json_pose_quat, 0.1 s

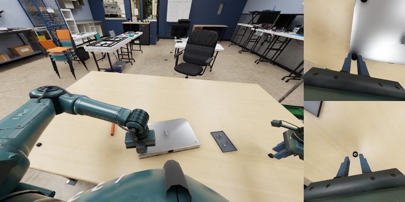R 405 -520 43, 0 0 -100, 87 -50 0, 30. L 302 92 63, 0 0 -100, 27 -96 0, 18. Base. Head 10 41. Camera 112 15 529, 74 13 -66, 17 -98 0
{"right": {"position": [0.405, -0.520, 0.043], "rotation": [0.002, -0.865, -0.502, -0.001], "gripper": 0.030}, "left": {"position": [0.302, 0.092, 0.063], "rotation": [0.001, 0.991, 0.136, -0.003], "gripper": 0.018}, "base": [0.000, 0.000, 0.000], "head": [0.174, 0.715]}

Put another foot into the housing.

{"left": {"position": [0.304, 0.093, 0.058], "gripper": 0.014}, "head": [0.171, 0.715]}
